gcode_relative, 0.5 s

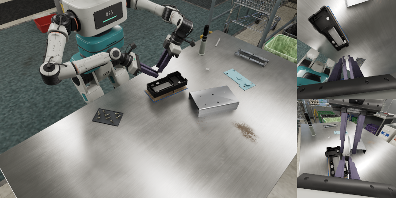R 493 -8 947, 53 63 -57, 76 -65 -1, 13. L 507 8 987, -27 -33 -91, 77 -64 0, 32. Base. Camera 1119 -791 1745, -46 54 -70, 75 66 1

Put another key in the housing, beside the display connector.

T1 G91 G1 X0.0 Y0.0 Z0.0 A0.0 B0.0 C0.0 S6.9
T2 G91 G1 X-3.9 Y-4.3 Z-14.1 A0.1 B0.7 C-0.5 S16.7
